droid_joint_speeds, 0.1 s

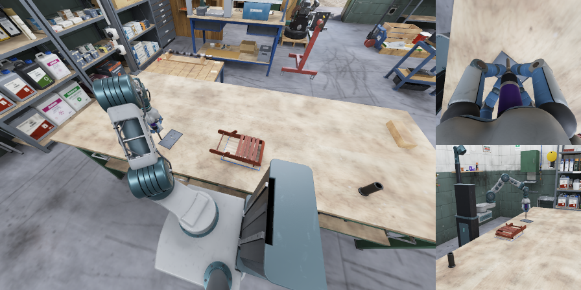R joints 15 39 33 94 -1 51 55, 477 -388 121, 3 -1 -100, -30 -95 0, 20, tips 0 -20 156, 20 0 156, 0 20 156, -20 0 155. Torso joints 576. Base. Head -75 54. Camera -41 92 779, 15 -57 -81, -97 -26 0

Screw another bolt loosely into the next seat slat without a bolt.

[0.01, 0.01, -0.03, 0.00, 0.00, 0.03, -0.02, 0.97, 0.000, 0.000, 0.000, 0.000, 0.000, 0.000, 0.000, 0.000, 0.000, 0.000, 0.000, 0.000, 0.000, 0.000, 0.000, 0.00, 0.00, 0.00]
